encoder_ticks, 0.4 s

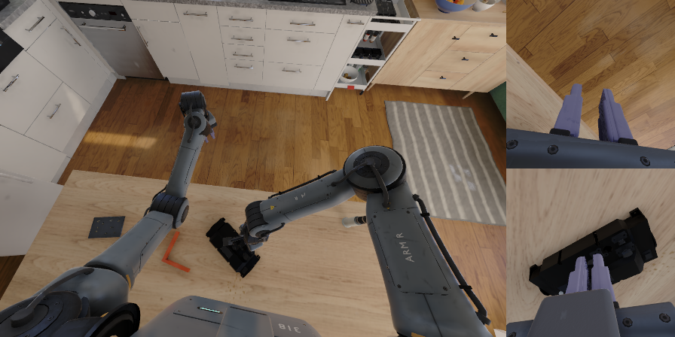R joints 84 -2 -128 113 -45 -14 -108, 204 32 108, -15 14 -98, -81 -59 4, 9. L joints 32 6 -7 78 25 -111 -155, 591 279 214, 0 0 -100, 72 -69 0, 24. Torso joints 676. Base. Head 10 68. Camera 216 10 864, 37 7 -93, 18 -98 0
3000,2026,587,3337,1530,1883,819,9,2416,2117,1965,2933,2338,780,288,24,676,0,0,2048,2163,2821

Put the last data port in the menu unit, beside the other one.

2952,1961,596,3336,1430,1814,700,0,2415,2116,1967,2931,2338,784,287,24,678,0,0,2048,2165,2821
